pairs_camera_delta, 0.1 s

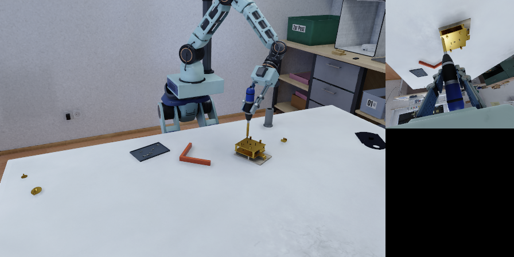R 234 -88 1269, -46 87 -15, 73 28 -62, 34. Base. Camera 663, -1 -90 -43

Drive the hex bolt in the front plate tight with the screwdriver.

position x=+0 y=+0 z=+1 grip=-14
